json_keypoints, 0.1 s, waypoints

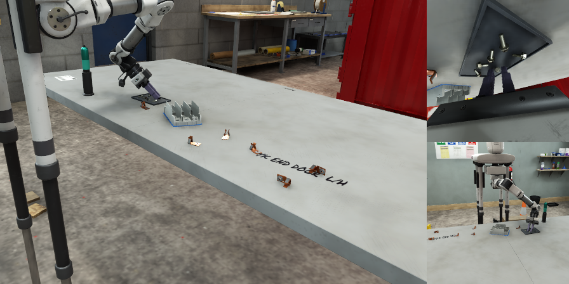R 719 185 780, 49 -45 -75, 68 73 0, 17. Base. Camera -194 -1081 1210, 65 65 -38, 72 -70 4
{"arm": {"points": [659.8, 238.9, 868.9, 706.1, 171.2, 779.5, 731.1, 198.0, 779.6]}, "base": [0.0, 0.0, 0.000]}

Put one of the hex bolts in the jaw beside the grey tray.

{"arm": {"points": [659.5, 239.2, 869.9, 711.4, 177.8, 780.3, 725.0, 192.4, 780.4]}, "base": [0.1, 0.3, 0.000]}
